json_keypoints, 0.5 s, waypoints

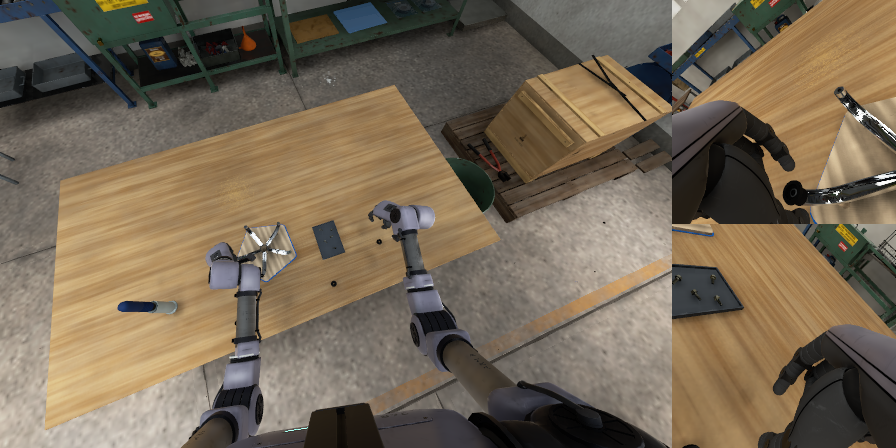R 522 -216 60, 0 0 -100, 77 64 0, 21, tips 15 21 125, 23 71 125, 5 44 74, -11 40 66, -27 37 60. L 445 347 77, 3 7 -100, -83 -55 -6, 21, tips 15 -21 124, 23 -71 125, 5 -43 74, -11 -40 66, -27 -38 59. Base. Camera 215 -7 890, 36 -4 -93, -12 -99 0
{"right": {"points": [522.1, -215.9, 180.0, 506.2, -229.3, 60.0, 538.0, -202.9, 60.0], "thumb": [15.1, 21.3, 124.6], "index": [22.7, 71.5, 125.1], "middle": [5.0, 43.6, 74.4], "ring": [-11.3, 39.9, 65.7], "little": [-27.0, 37.4, 59.7]}, "left": {"points": [441.5, 338.5, 196.9, 427.5, 335.7, 76.0, 461.5, 358.5, 78.5], "thumb": [15.3, -21.1, 124.1], "index": [22.7, -71.1, 125.0], "middle": [5.0, -43.2, 74.1], "ring": [-11.3, -40.3, 65.6], "little": [-27.0, -37.5, 59.0]}, "base": [0.0, 0.0, 0.000]}

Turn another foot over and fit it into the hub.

{"right": {"points": [520.9, -217.4, 180.0, 505.2, -231.1, 60.1, 536.5, -204.9, 59.9], "thumb": [15.2, 21.8, 124.2], "index": [23.0, 71.5, 125.1], "middle": [5.0, 43.6, 74.5], "ring": [-11.6, 40.5, 65.4], "little": [-27.4, 37.9, 59.0]}, "left": {"points": [439.7, 336.7, 221.9, 425.4, 268.5, 121.5, 465.8, 290.3, 111.9], "thumb": [15.3, -17.1, 124.1], "index": [23.6, -75.1, 125.0], "middle": [5.0, -43.2, 74.2], "ring": [-11.5, -40.3, 65.3], "little": [-27.4, -37.7, 58.7]}}
